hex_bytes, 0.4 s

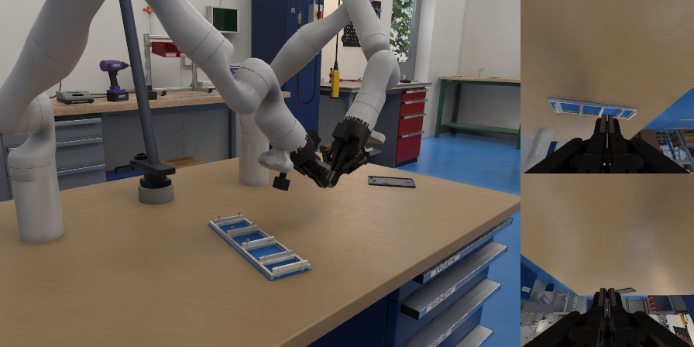R 140 274 966, 52 71 48, -67 0 74, 6. L 175 279 997, -45 79 -41, 67 0 -74, 2. Camera 408, 0 26 96, 100 -1 0

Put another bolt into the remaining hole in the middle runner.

800800800800800800FFF80080780180D800813CE1
